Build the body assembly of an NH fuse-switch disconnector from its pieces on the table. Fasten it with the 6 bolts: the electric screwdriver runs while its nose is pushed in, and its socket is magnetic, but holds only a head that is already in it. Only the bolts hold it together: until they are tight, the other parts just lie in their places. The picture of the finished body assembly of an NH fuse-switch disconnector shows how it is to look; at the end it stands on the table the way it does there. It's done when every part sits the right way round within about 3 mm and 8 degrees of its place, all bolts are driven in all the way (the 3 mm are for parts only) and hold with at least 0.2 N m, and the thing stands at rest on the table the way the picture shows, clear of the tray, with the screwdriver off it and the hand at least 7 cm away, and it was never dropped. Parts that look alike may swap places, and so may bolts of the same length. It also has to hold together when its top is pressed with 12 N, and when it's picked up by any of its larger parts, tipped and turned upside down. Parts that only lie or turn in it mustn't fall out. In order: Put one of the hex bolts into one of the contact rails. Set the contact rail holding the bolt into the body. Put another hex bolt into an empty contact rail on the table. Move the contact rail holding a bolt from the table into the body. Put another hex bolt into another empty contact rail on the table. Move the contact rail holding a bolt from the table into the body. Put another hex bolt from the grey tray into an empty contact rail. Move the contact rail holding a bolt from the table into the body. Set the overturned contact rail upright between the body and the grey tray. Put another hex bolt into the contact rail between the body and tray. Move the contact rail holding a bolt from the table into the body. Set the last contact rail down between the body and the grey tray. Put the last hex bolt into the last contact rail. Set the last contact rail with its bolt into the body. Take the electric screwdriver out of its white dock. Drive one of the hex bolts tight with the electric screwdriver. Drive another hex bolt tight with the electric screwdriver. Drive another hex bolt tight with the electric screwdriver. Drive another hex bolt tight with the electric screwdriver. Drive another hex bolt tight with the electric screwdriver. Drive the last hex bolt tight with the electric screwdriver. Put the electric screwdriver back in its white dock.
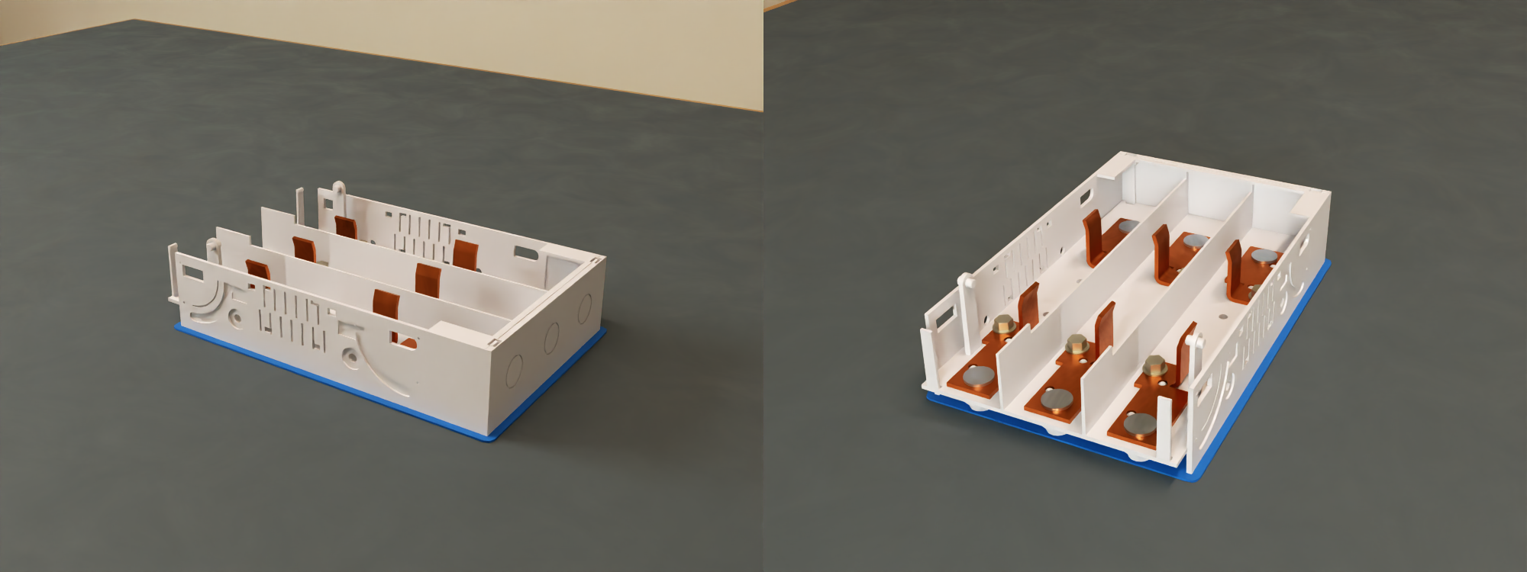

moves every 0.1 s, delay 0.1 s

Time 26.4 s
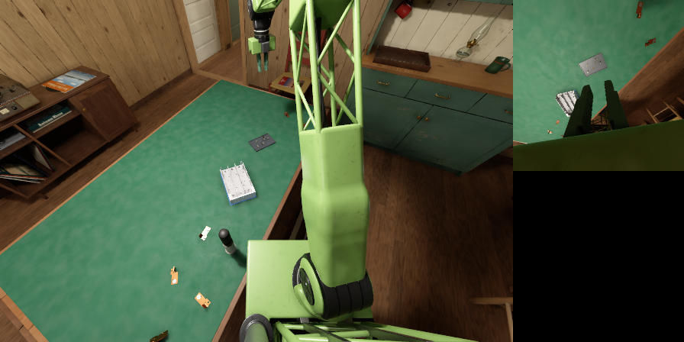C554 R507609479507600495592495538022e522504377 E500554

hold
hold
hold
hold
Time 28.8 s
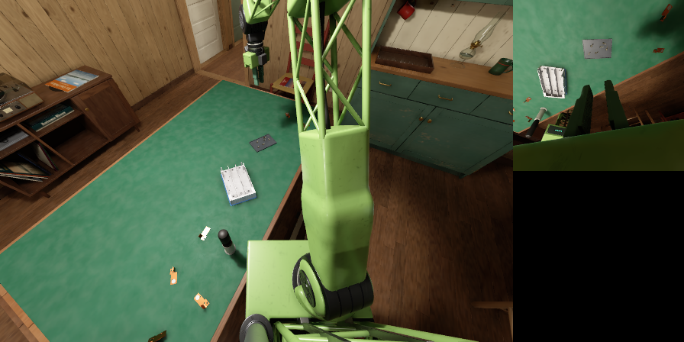C554 R502617457511599492569498572022e519496366 E500554

R499538499
R500539502
R500539502
R500540501
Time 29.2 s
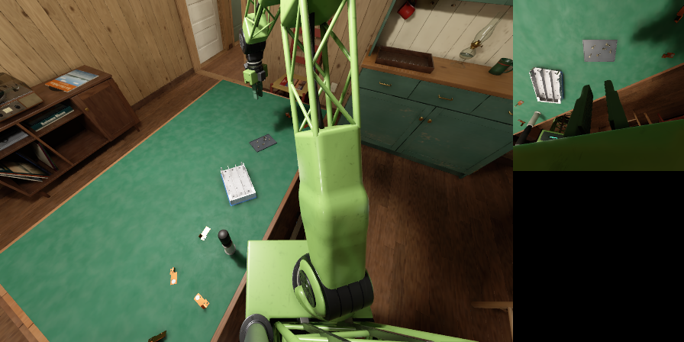C554 R501635457512599491568499573022e516503374 E500554

R499542500
R498540500
R498538500
R500538500
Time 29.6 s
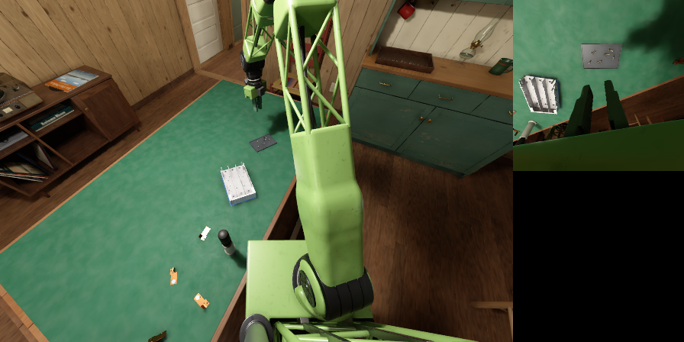C554 R501653457511599491568499573022e514511382 E500554

R501539501
R501540501
R501539500
R500535499
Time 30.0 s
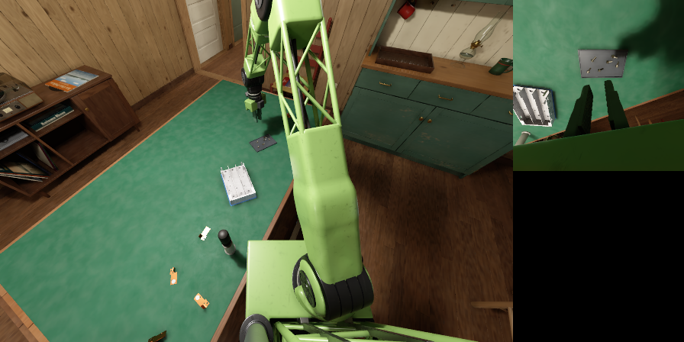C554 R501671458511599491568499573022e512520391 E500554

R498528499
R498519499
R500510500
R501504500
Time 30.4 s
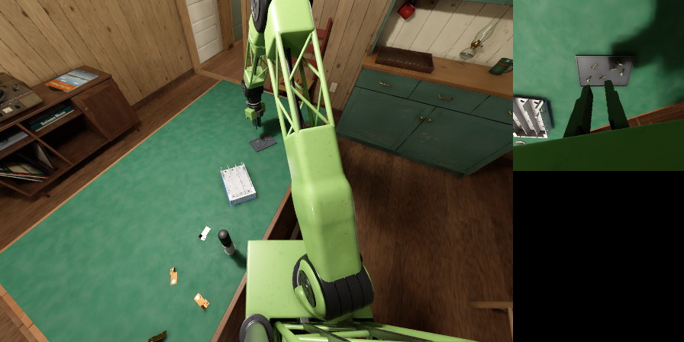C554 R501680457511599491568499573022e511526395 E500554

hold
hold
hold
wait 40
B500500502
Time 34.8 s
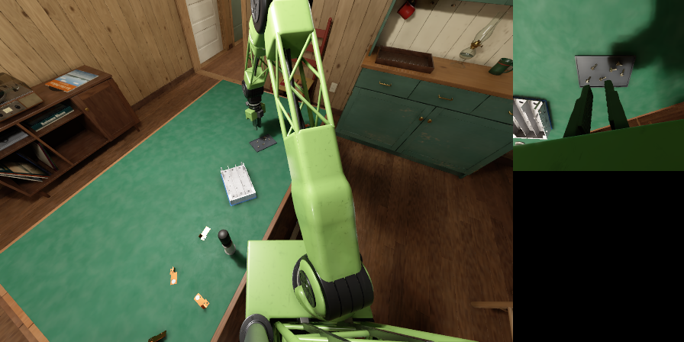C554 R501680457511599491568499573022e511526395 E500554

B501499514
B502498530
B503498539
B503499535
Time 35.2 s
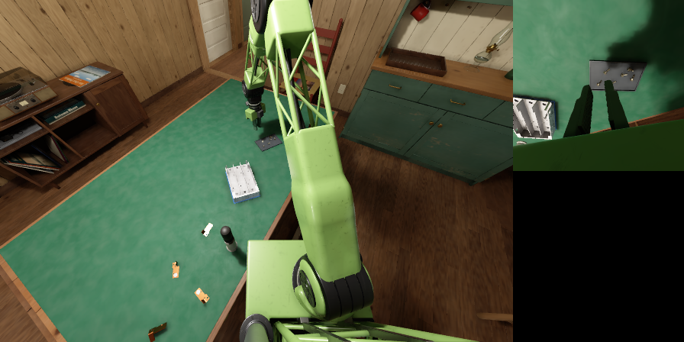C554 R501680457511599491568499573022e511526395 E500554

B502499520
hold
hold
hold
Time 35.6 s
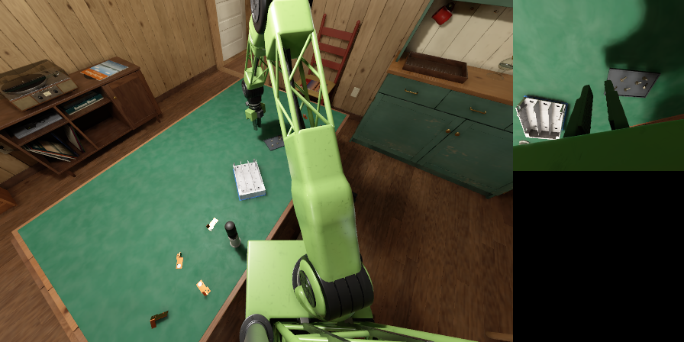C554 R501680457511599491568499573022e511526395 E500554

hold
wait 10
R501500499
R504500497499498498500
R509499494498495494500
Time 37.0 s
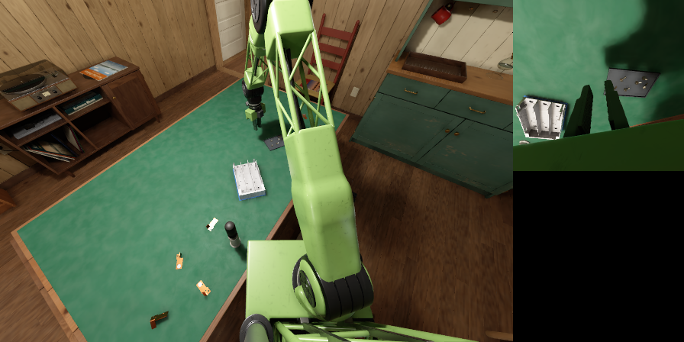C554 R501680457512599491568499574022e511526395 E500554

R517499489496490489500
R525498485494485485500
R531498483493482482500
R533497484493479479500
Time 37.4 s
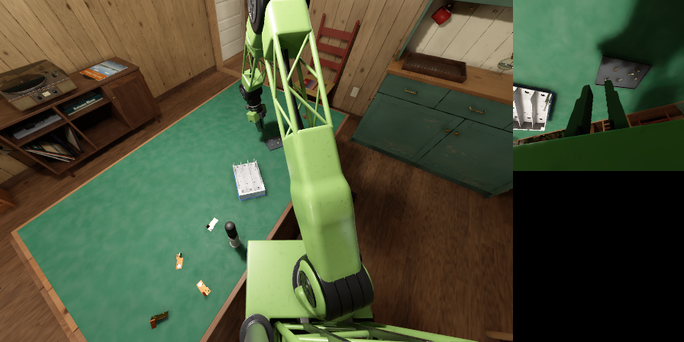C554 R510679452531594488553494585022e507526394 E500554

R533496487493477479500
R532496490494477479500
R530496494495476480500
R525497498496475481500
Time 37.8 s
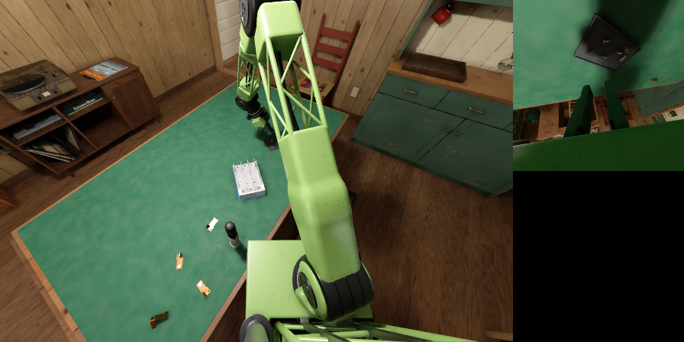C554 R524678447561579496518491598022e502528394 E500554

R521497501497474483500
R517497503498473485500
R513499504498472486500
R508503505499472488500
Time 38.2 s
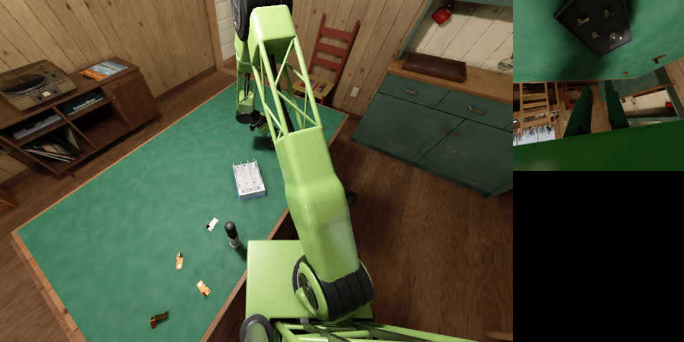C554 R532676448575563521477496597022e498530395 E500554

R503508505500472490500
R500512504500472492500
R496516504499472495500
R492519503499473497500
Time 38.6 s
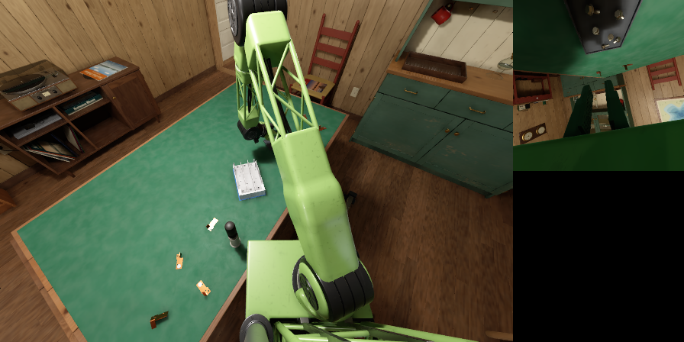C554 R532681450568553551438503579022e497534397 E500554

R488520501499473499500
R484521499499473501500
R483521496499474503500
R482522493498475504500
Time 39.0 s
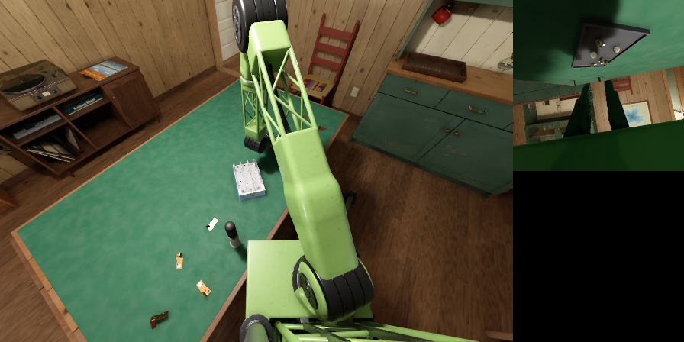C554 R526690450542554573412505547022e500541403 E500554

R484518492498480504500
R489512493499487504500
R494506497499493503500
hold
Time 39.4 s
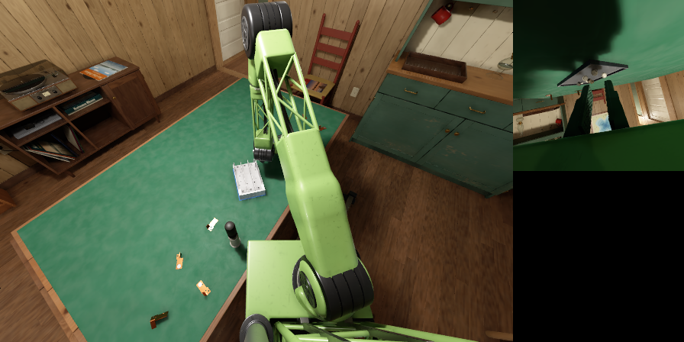C554 R520696446520557580403500524022e505545407 E500554

R499500500500499500500
hold
hold
hold
